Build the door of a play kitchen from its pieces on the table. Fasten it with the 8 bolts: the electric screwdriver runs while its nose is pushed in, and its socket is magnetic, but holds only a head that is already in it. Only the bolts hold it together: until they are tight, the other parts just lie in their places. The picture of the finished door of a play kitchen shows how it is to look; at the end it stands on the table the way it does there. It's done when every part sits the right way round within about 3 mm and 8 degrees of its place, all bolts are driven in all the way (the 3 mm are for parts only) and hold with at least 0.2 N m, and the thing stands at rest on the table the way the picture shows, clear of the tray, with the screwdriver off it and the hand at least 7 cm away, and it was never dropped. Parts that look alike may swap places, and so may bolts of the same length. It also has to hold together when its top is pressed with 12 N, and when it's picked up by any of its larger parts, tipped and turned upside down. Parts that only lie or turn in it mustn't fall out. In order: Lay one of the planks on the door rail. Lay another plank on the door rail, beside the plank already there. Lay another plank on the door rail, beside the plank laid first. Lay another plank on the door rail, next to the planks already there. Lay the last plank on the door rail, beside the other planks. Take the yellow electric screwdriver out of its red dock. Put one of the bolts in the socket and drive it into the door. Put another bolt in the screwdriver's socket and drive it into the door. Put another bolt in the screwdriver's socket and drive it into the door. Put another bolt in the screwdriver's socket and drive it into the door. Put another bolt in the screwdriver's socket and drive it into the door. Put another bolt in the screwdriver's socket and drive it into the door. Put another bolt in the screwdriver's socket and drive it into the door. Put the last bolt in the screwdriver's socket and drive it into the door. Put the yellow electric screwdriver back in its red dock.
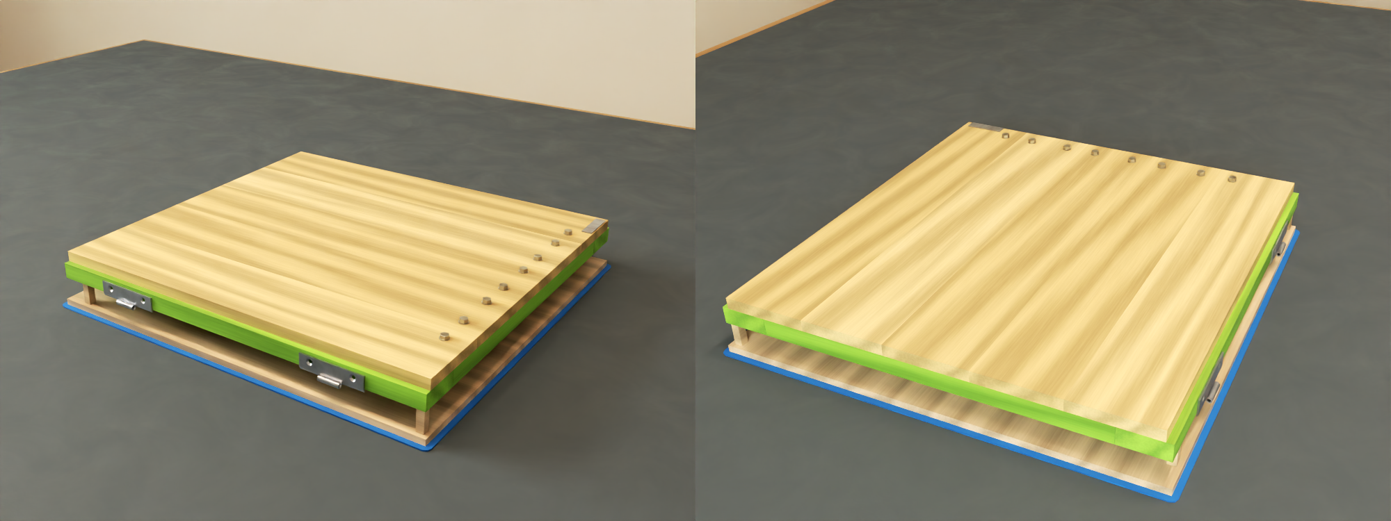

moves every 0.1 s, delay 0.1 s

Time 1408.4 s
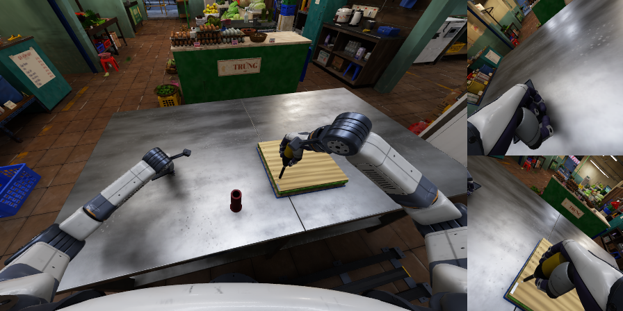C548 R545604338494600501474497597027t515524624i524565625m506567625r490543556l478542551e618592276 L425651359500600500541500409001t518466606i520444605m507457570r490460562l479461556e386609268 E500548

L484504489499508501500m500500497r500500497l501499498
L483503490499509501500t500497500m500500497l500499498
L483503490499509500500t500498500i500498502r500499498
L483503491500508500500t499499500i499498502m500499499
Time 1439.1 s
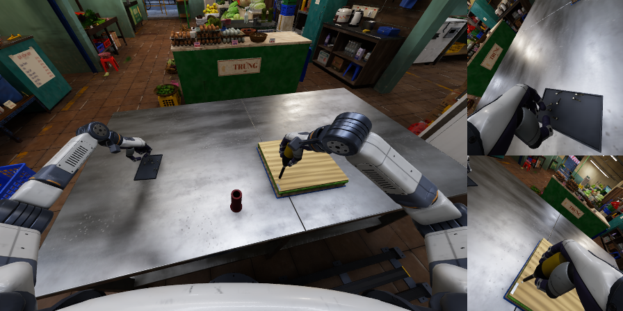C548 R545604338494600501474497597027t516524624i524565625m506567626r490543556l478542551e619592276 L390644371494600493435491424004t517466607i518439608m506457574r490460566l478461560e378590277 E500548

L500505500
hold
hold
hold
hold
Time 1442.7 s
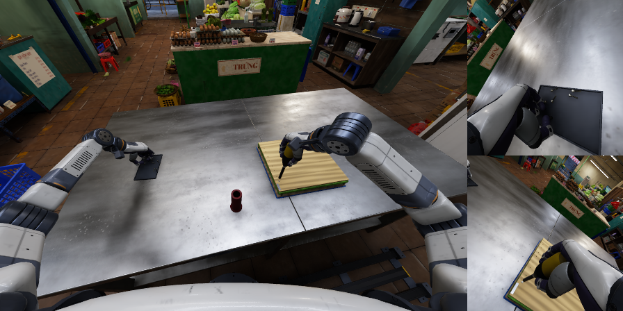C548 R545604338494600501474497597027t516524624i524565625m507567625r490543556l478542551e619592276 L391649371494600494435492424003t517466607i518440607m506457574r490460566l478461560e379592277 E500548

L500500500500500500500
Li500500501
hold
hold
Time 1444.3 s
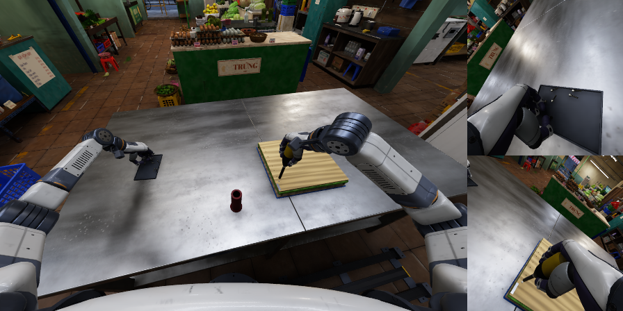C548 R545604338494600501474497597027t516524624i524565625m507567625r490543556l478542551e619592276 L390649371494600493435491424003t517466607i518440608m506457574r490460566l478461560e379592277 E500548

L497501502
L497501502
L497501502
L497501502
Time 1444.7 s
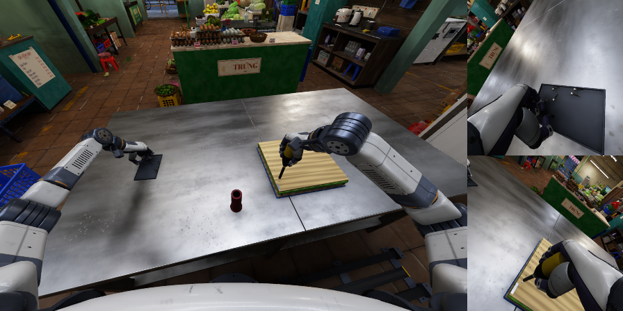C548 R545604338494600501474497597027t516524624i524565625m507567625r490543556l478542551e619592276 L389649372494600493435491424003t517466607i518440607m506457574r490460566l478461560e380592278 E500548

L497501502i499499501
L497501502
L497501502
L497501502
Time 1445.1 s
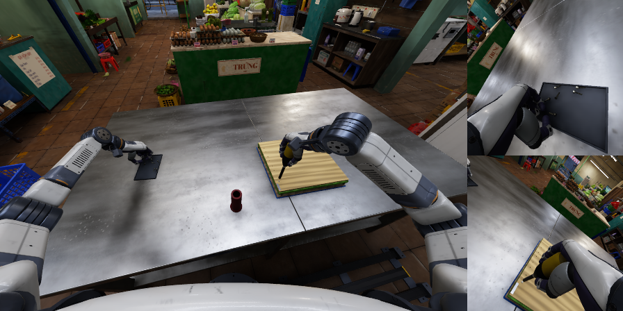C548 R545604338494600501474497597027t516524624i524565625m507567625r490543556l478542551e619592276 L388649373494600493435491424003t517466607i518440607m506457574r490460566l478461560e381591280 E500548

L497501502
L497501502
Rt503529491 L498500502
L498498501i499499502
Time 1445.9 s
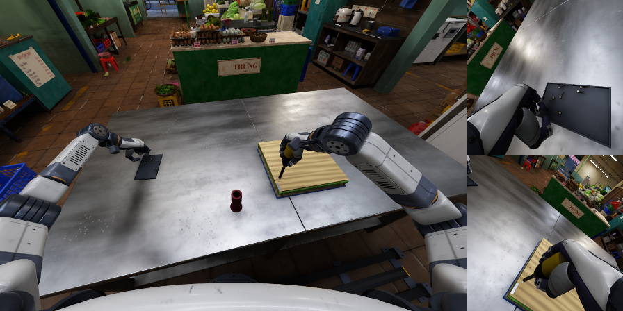C548 R545604338494600501474498597027t516524624i524565626m506567625r490543556l478542551e619592276 L387643373494600493435491424004t517466607i518439609m506457574r490460566l478461560e380589280 E500548

L500479501i500501499
L500491500
hold
hold
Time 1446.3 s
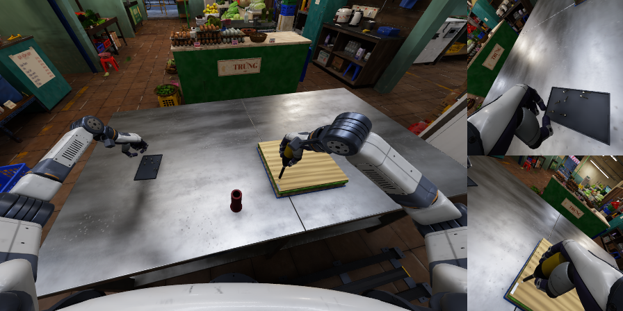C548 R545604338494600501474498597027t516524624i524565626m506566625r490543556l478542551e619592276 L387638373494600493435491424003t517466607i518440608m506457574r490460566l478461560e379587280 E500548

L500500500
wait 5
Rt502529490
L500499500
L502492502501502499500
L504482504502505499500
L508484507503509497500
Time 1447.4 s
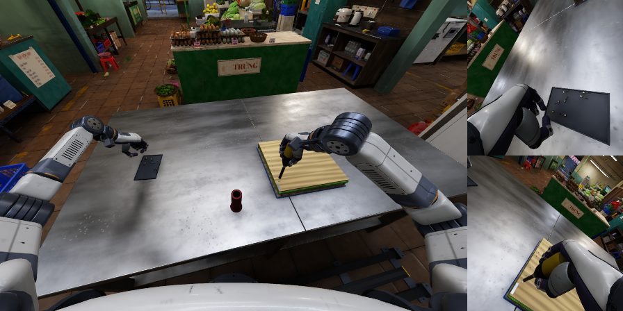C548 R545604338494600501474498597027t516524624i524565626m506567625r490543556l478542551e619592276 L388636374495600494434492425003t517466607i518440608m506457574r490460566l478461560e379587281 E500548

L513493511505514495500
L512511510504513496500
L508523507503509497500
L504529503
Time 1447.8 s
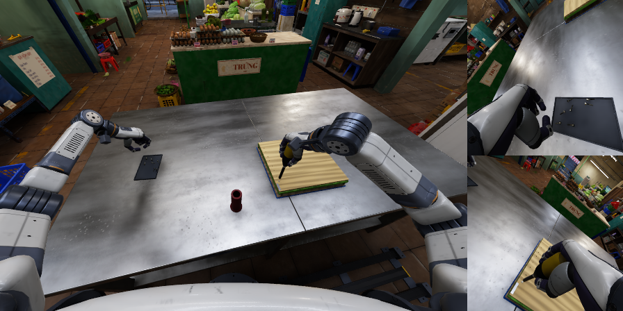C548 R545604338494600501474498597027t516524624i524565626m506567625r490543556l478542551e619592276 L392636378500600500422500437003t517466607i518440608m506457574r490460566l478461560e384588286 E500548

L501525501
L500516500
L500506500
L500501500500501500500
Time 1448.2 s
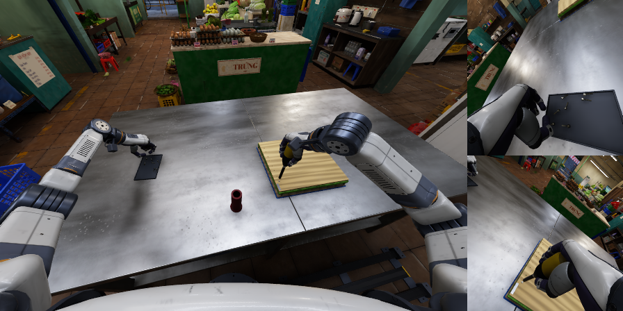C548 R545604338494600501474497597027t516524624i524565626m506567625r490543556l478542551e619592276 L393644379501600501421501439003t517466607i518440608m506457574r490460566l478461560e387590287 E500548

hold
hold
hold
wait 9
Rt501529490
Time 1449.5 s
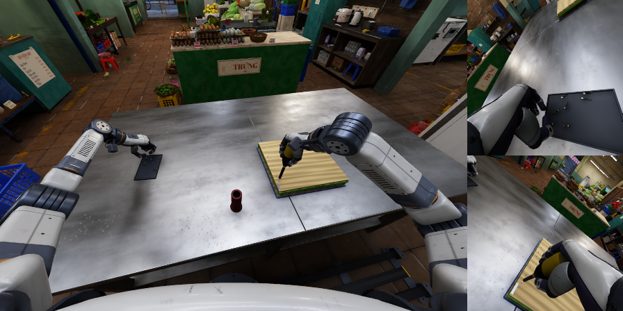C548 R545604338494600501474498597027t516524624i524565626m506567625r490543556l478542551e619592276 L393645379501600501420501439003t517466607i518440608m506457574r490460566l478461560e387590288 E500548

hold
hold
Rt502529490
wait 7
Rt503529490
hold
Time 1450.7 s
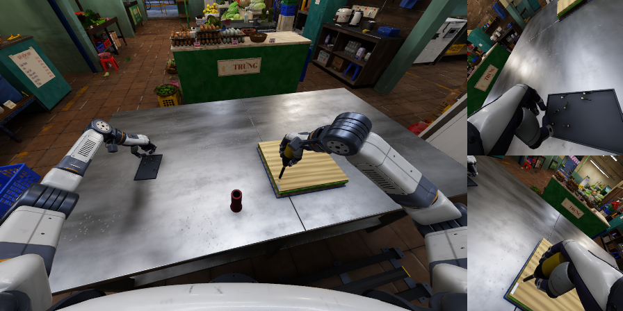C548 R545604338494600501474498597027t515524624i524565625m506567625r490543556l478542551e619592276 L393645379501600501420501439003t517466607i518440608m506457574r490460566l478461560e387590288 E500548

hold
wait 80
L501501499500502500500
L503503497500506500500
L505505496500510500500
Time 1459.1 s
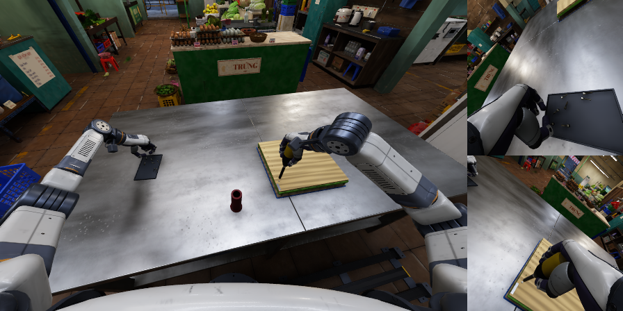C548 R545604338494600501474497597027t516524624i524565625m506567625r490543556l478542551e619592276 L393645378501600501419501441003t517466607i518440608m506457574r490460566l478461560e387590288 E500548

L505506496500512500500
L505506497500511500500
L504506497500507500500
L502505498500504500500
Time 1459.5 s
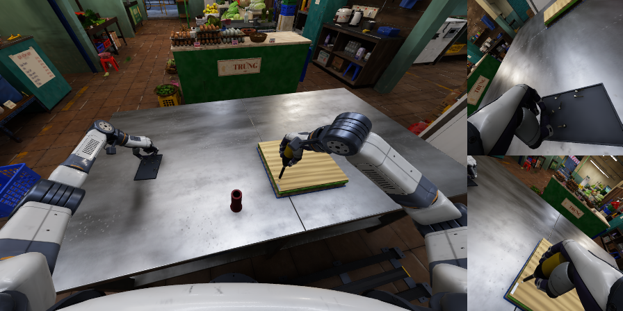C548 R545604338494600501474498597027t516524624i524565625m506567625r490543556l478542551e619592276 L395647377501600501411501454003t517466607i518440608m506457574r490460566l478461560e390590291 E500548

L500506499
hold
hold
L500500500
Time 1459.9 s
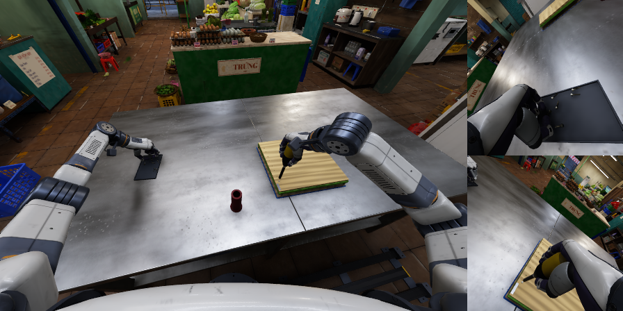C548 R545604338494600501474497597027t516524624i524565625m506567625r490543556l478542551e619592276 L395649377501600501410501456003t517466607i518440608m506457574r490460566l478461560e391590292 E500548

hold
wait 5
L500501499
L500502499
L500503500
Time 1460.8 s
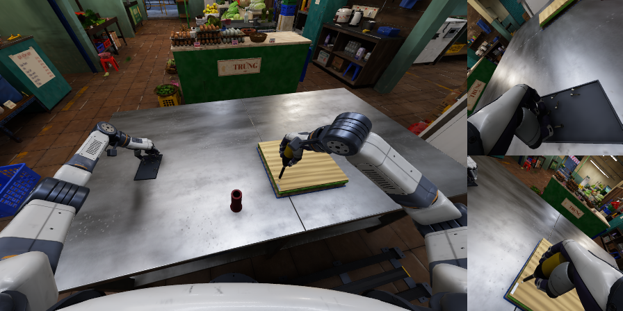C548 R545604338494600501474498597027t516524624i524565625m506567625r490543556l478542551e619592276 L396650376501600501410501456003t517466607i518440608m506457574r490460566l478461560e391590292 E500548

L500503500
L499503500
Rt503529490 L499503499
L500503499
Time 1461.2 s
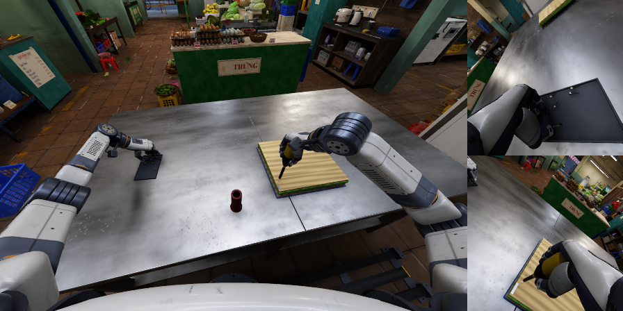C548 R545604338494600501474498597027t516524624i524565625m506567625r490543556l478542551e619592276 L395651376501600501410501456003t517466607i518440608m506457574r490460566l478461560e392590292 E500548

L500503499
L500500500
hold
hold
hold
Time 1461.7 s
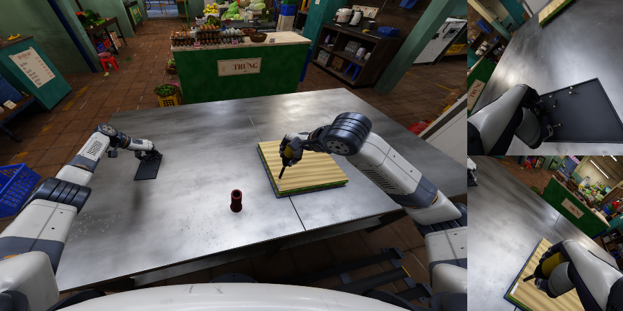C548 R545604338494600501474497597027t516524624i524565625m506567625r490543556l478542551e619592276 L395651376501600501410501456003t517466607i518440608m506457574r490460566l478461560e392590292 E500548

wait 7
L500502499
L500503499500500501500t500499499i500502499r500500499l501500499
L500503499t501497498i501504498m500500498r500500497l501500498
L500504499t501497498m500500497l501500497
Lm500500497r500500497
Lm500500497r500500497l500500497
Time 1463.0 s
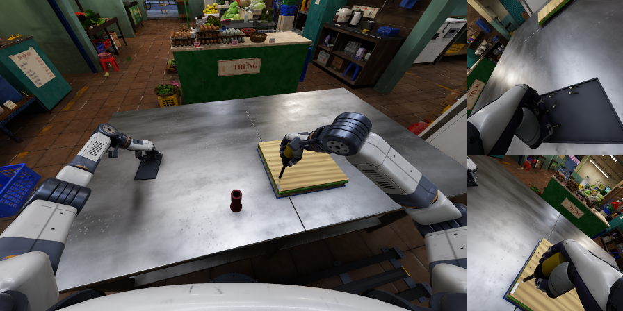C548 R545604338494600501474497597027t516524624i524565625m506567625r490543556l478542551e619592276 L395652376500600501410501456000t518464605i519443606m506457572r490460564l479461558e392591292 E500548

Lt500499500i500501501m500500497r500500497
Lm500500497r500500497l500500498
Lt500499500i500501501m500500497r500500497l500499498
Lt500498500i500501501m500500497r500499498l500499498
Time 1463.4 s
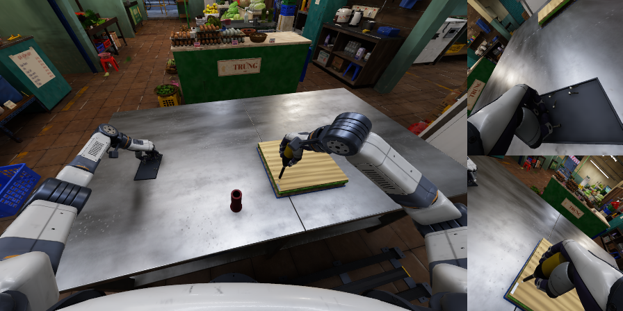C548 R545604338494600501474497597027t516524624i524565625m506567625r490543556l478542551e619592276 L396652377500600501410501456000t518463605i519444606m506457568r490460560l479461555e392591292 E500548

hold
L500500500i500501501m500499498r500499499l500499499
Lt500499500i500501500r499499499l500499499
L499501500t500499500i500502500
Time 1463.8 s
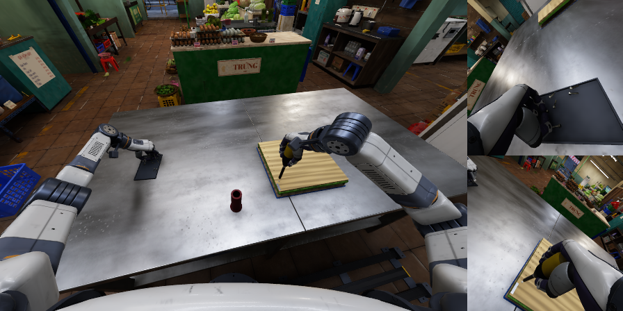C548 R545604338494600501474497597027t516524624i524565625m506567625r490543556l478542551e619592276 L396651376500600501410501456000t518461605i519446606m506456565r490459558l479459553e392591292 E500548

Lr500499499
Lt500499500r500499499
Lt500498499
hold
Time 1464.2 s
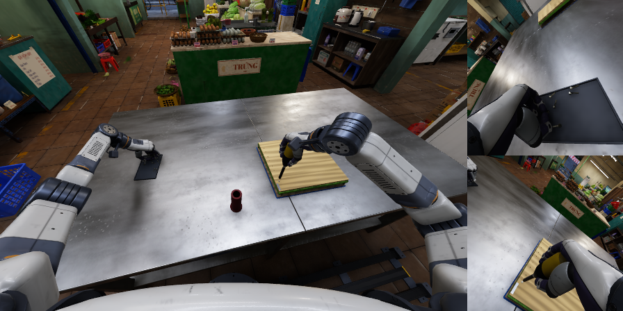C548 R545604338494600501474497597027t516524624i524565625m506567625r490543556l478542551e619592276 L395651377500600501410501456000t518461605i519446606m506456565r490458557l478459552e392591292 E500548

hold
hold
hold
L499503500500500499500t500498500
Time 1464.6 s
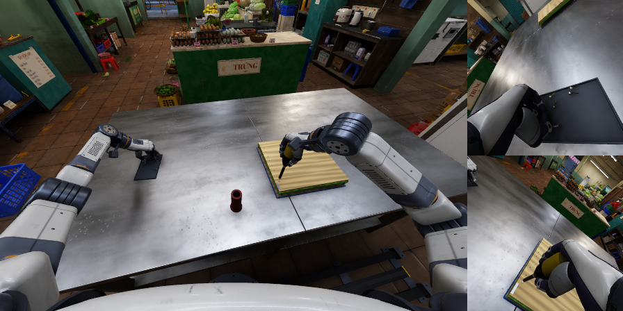C548 R545604338494600501474497597027t516524624i524565625m506567625r490543556l478542551e619592276 L396651377500600501410501456000t518461605i519446606m506456565r490458557l478459552e392591292 E500548

hold
hold
Li500502500
Rt502529490
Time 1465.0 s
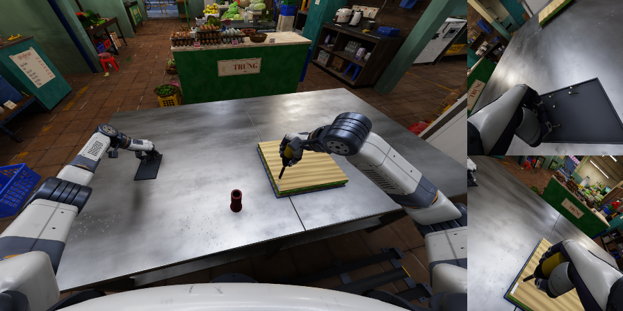C548 R545604338494600501474497597027t516524624i524565625m506567625r490543556l478542551e619592276 L395651377501600501410502456000t518460605i519446606m506456565r490458557l478459552e392591293 E500548

Lt500498499
hold
L500502500
L499500500
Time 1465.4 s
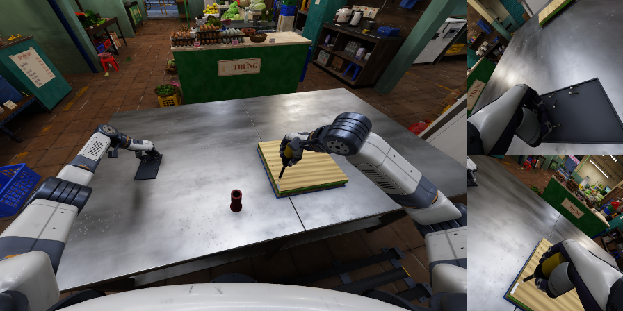C548 R545604338494600501474497597027t516524624i524565625m506567625r490543556l478542551e619592276 L395651377501600501410502456000t518460605i519447606m506456565r490458557l478459552e392591293 E500548

L499498500
L500496500
L500494500
L499492499t500498499i501503499
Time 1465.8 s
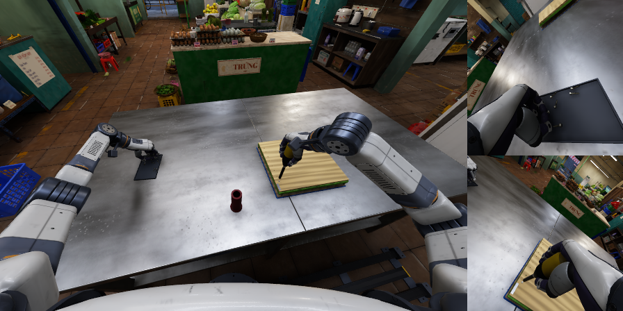C548 R545604338494600501474498597027t516524624i524565625m506567625r490543556l478542551e619592276 L396650376501600501410501456000t518460605i519447607m506456565r490458557l478459552e391590292 E500548

L499488500
L500485500
L501488501t500497499
hold
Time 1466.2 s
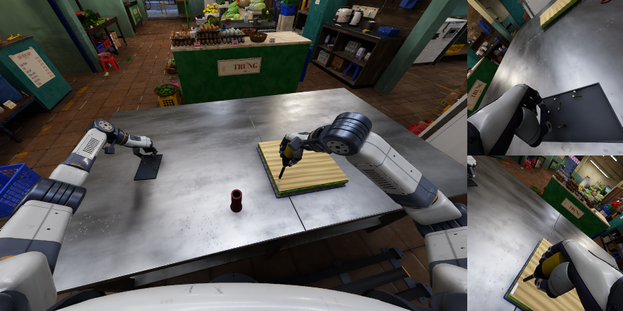C548 R545604338494600501474497597027t516524624i524565625m506567625r490543556l478542551e619592276 L395645377501600501410501456000t518460605i520447607m506456565r490458557l478459552e390590291 E500548

L500499500
hold
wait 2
Li500503498
hold
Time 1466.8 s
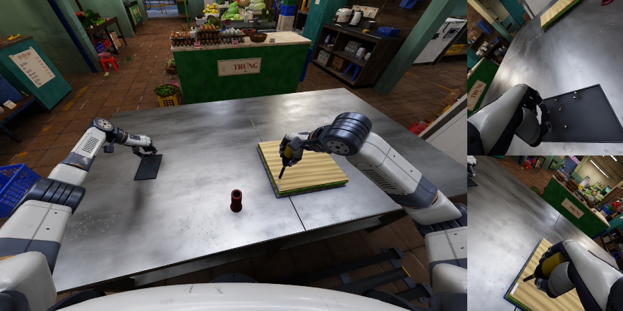C548 R545604338494600501474497597027t516524624i524565625m506567625r490543556l478542551e619592276 L395645377501600501410501456000t518460606i520447607m506456565r490458557l478459552e390589291 E500548

hold
hold
hold
hold
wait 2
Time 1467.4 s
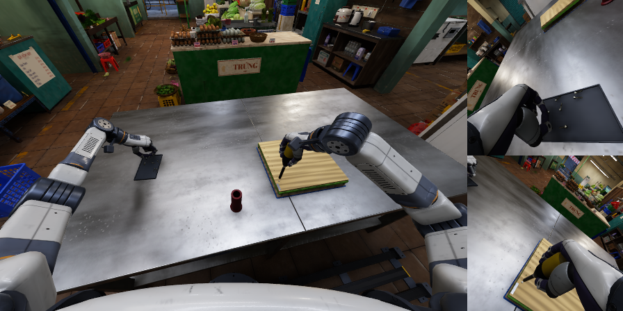C548 R545604338494600501474498597027t516524624i524565625m506567625r490543556l478542551e619592276 L395645377501600501410501456000t518460606i519447607m506456565r490458557l478459552e390589291 E500548

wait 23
Lt501498499
hold
hold
hold
hold
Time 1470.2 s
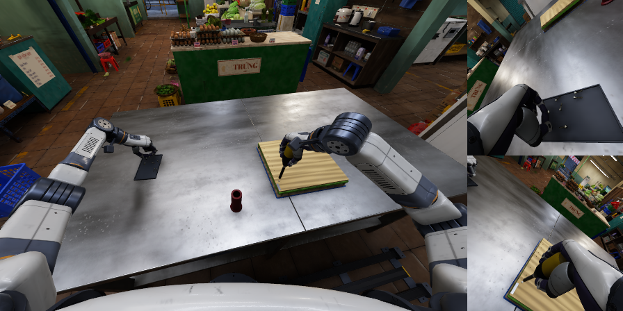C548 R545604338494600501474498597027t516524624i524565625m506567625r490543556l478542551e619592276 L395645377501600501410501456000t518460606i519447607m506456565r490458557l478459552e390589291 E500548

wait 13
Rm499488495 Lt500498500
hold
Li501504498
hold
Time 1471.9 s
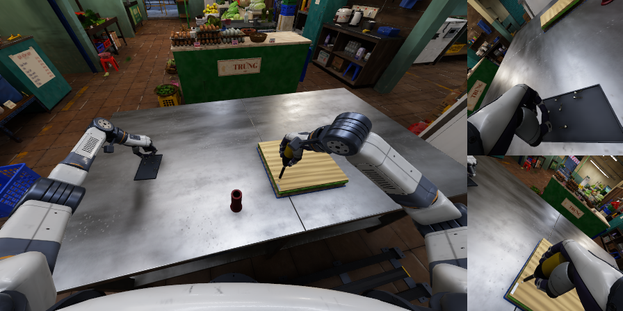C548 R545604338494600501474498597027t516524624i524565626m505566625r490543556l478542551e619592276 L395645377501600501410501456000t518460606i519447607m506456565r490458557l478459552e390589291 E500548

hold
hold
Rm501488496 Lt500497499
hold
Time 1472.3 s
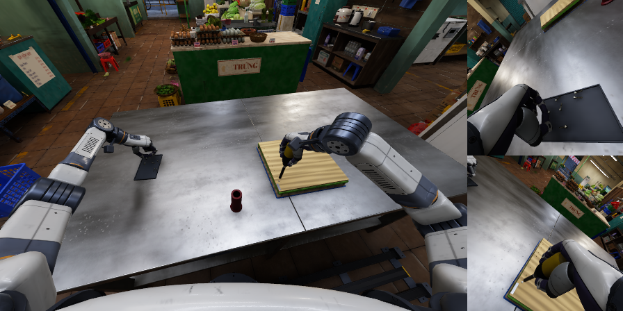C548 R545604338494600501474498597027t516524624i524565626m505566625r490543556l478542551e619592276 L395645377501600501410501456000t518460606i520447608m506456565r490458557l478459552e390589291 E500548

hold
Rt502529490
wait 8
Rm499487495
hold
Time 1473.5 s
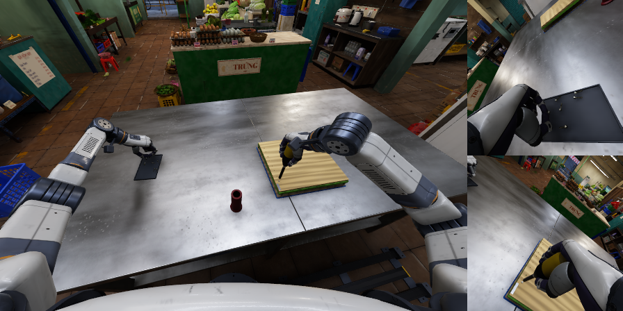C548 R545604338494600501474498597027t515524624i524565626m506567626r490543556l478542551e619592276 L395645377501600501410501456000t518460606i520447608m506456565r490458557l478459552e390589291 E500548

hold
hold
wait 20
Rt501529490
hold
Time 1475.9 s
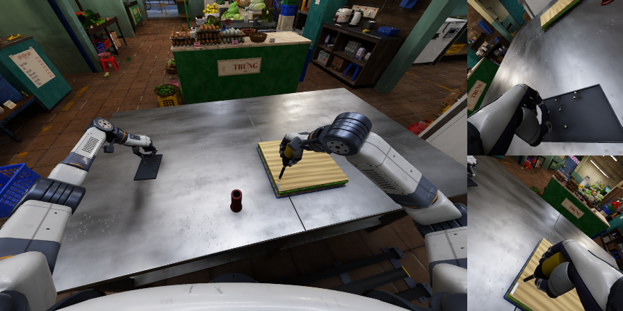C548 R545604338494600501474498597027t515524624i524565626m505567626r490543556l478542551e619592276 L395645377501600501410501456000t518460606i520447608m506456565r490458557l478459552e390589291 E500548

L500499500
R498498501500501502500t502529490 L501490499
R495496502500502504500 L504479499499499499500
R493494504501503505500 L513477497497497497500
